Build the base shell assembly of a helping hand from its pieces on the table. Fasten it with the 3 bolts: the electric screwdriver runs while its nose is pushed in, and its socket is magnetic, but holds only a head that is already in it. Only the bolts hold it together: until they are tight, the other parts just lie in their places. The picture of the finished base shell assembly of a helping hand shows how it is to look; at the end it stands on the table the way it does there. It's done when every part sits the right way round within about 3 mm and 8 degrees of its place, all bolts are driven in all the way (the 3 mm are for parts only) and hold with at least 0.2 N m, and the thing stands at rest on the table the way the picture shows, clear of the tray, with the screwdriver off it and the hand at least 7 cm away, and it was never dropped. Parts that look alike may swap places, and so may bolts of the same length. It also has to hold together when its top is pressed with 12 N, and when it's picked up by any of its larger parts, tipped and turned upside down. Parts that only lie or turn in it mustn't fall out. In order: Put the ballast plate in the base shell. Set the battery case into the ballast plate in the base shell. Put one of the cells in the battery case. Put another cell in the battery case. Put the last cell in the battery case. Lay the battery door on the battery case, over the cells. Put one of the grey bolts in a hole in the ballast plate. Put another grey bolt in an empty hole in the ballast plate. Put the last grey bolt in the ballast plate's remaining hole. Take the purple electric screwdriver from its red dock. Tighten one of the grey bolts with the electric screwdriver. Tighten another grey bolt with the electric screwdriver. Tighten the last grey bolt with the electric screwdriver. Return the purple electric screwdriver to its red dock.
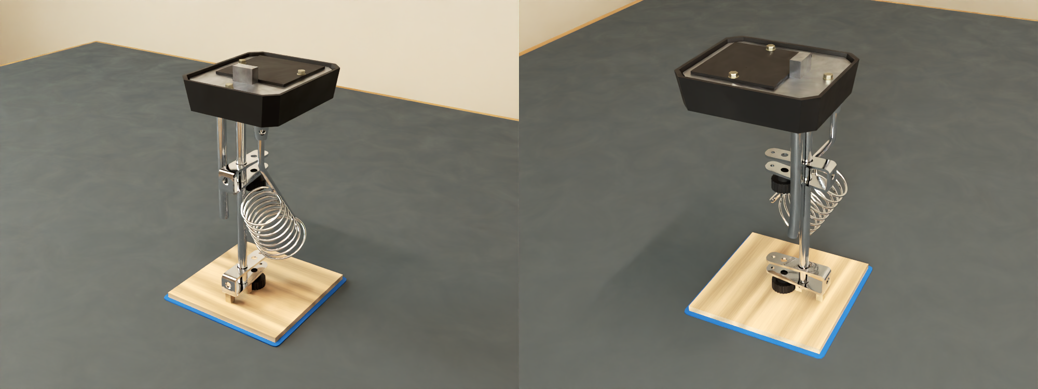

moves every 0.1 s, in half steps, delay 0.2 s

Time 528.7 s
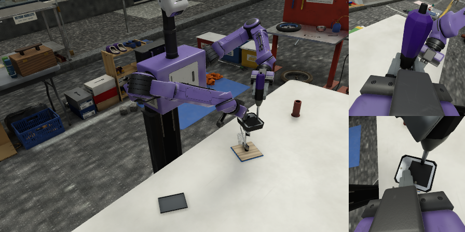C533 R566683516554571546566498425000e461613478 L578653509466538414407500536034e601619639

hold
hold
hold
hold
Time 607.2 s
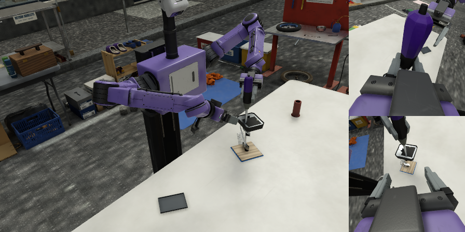C533 R539659484559562552566499425093e426617477 L564654506466539414407499537034e598611632

hold
hold
hold
hold
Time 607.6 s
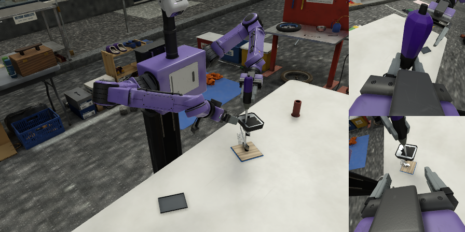C533 R539659484559562552566499425093e426617477 L564654506466539414407500537034e598611632

hold
hold
hold
hold
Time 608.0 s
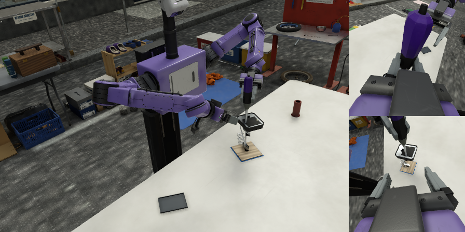C533 R539659484559562552566499425093e426617477 L564654506466539414407500537034e598611632

hold
hold
L501504498
hold
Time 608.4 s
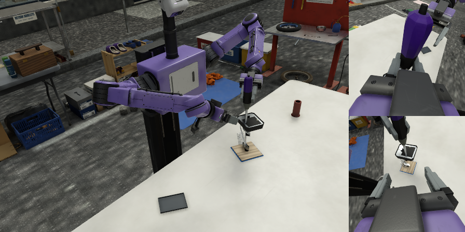C533 R539659484559562552566499425093e426617477 L564654506466539414407500537034e598611632

hold
L500506500
hold
L500504500
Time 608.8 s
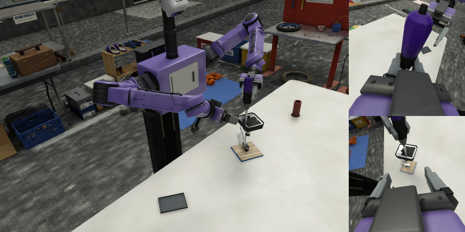C533 R539659484559562552566499425093e426617477 L564654506466539414407499537034e598611632

hold
hold
hold
hold
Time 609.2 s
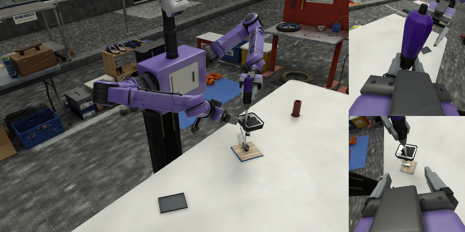C533 R539659484559562552566499425093e426617477 L565654506467539414407499536034e598611632

hold
hold
hold
hold
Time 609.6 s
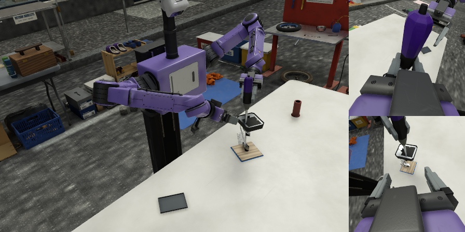C533 R539659484559562552566499425093e426617477 L564654506466539414407500536034e598611632

hold
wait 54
L500498500
L500492500
L500484500
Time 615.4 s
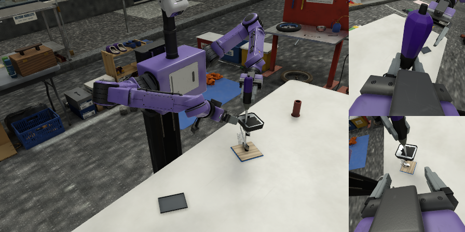C533 R539659484559562552566499425093e426617477 L564654506466539414407500536034e598611632

L502476501
L506462502
L514452507
L535464512e506518526
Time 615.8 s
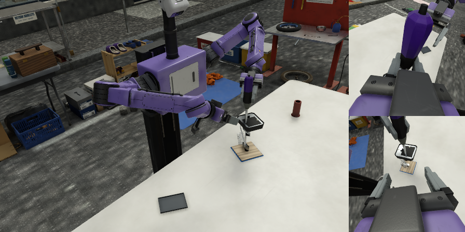C533 R539659484559562552566499425093e426617477 L565653505466540415407499537034e597610632

L559476516
L571490520
L569500520
L549510517
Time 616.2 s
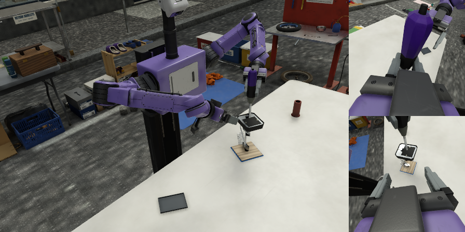C533 R539659484559562552566499425093e426617477 L570647507466539415407500537034e597611635

L528516512
L513516506
hold
hold
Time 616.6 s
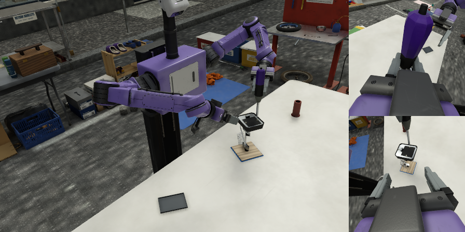C533 R539659484559562552566499425093e426617477 L578649509466539414407499537034e600617639

hold
hold
hold
hold
hold
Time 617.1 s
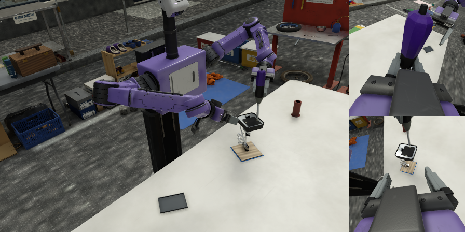C533 R539659484559562552566499425093e426617477 L578650509466539414407500537034e600618639

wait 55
L500500500
L500504500
L500508500
L500510500
L499510502
L499508502
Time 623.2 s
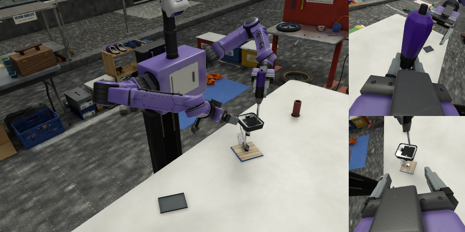C533 R539659484559562552566499425093e426617477 L578651509466539414407499537034e600618639

hold
L499502502
hold
hold
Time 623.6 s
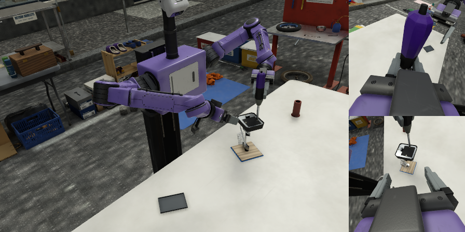C533 R539659484559562552566499425093e426617477 L578653509466539414407499537034e600619639

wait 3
L498498499
hold
hold
L499498502
hold
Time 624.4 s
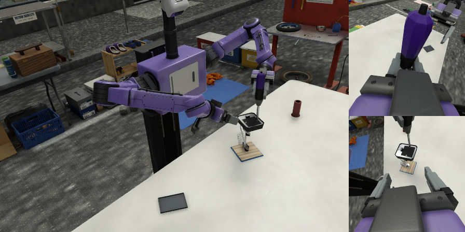C533 R539659484559562552566499425093e426617477 L578653509466539414407499537034e601619639

L501502503
hold
L501504503
L499502502
L499504502
hold
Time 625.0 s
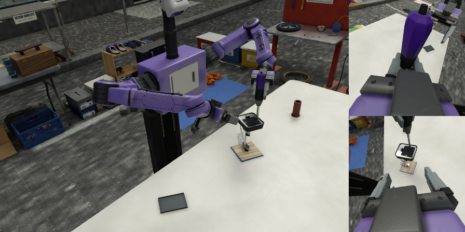C533 R539659484559562552566499425093e426617477 L578653509466539414407499537034e601619639

L500504500
hold
L501506498
hold
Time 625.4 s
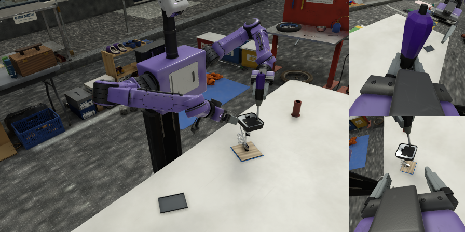C533 R539659484559562552566499425093e426617477 L578654510466539414407500536034e601619639

L500504500
hold
L499504502
hold
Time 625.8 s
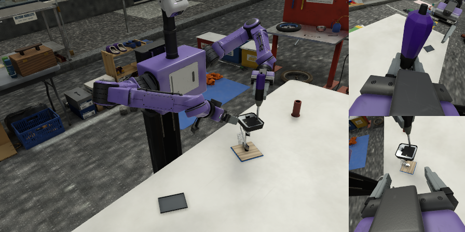C533 R539659484559562552566499425093e426617477 L578654510466539414407500536034e601619639

L497502501
hold
L497504498
L498504496
